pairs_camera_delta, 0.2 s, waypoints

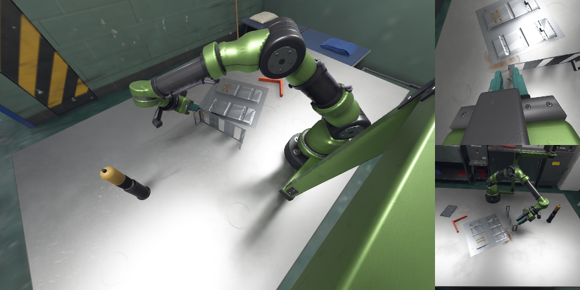R -98 -153 564, 38 -11 92, 83 48 -28, 24. Camera 531, 0 -52 -85

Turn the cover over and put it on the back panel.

position x=+12 y=-9 z=-7 rotation rx=-9.0 ry=-5.0 rz=+3.1 grip=+36
